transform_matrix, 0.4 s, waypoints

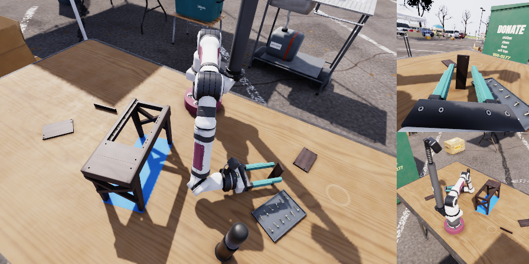R 234 380 72, -65 76 -1, 76 65 0, 43. Camera 645 293 619, -59 -28 -76, -49 87 7
matrix: -0.006 0.757 -0.654 0.234 0.011 0.654 0.757 0.380 1.000 -0.003 -0.012 0.072; gripper: 0.043

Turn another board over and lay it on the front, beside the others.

matrix: -0.010 0.763 -0.646 0.234 0.009 0.646 0.763 0.380 1.000 0.002 -0.013 0.072; gripper: 0.036
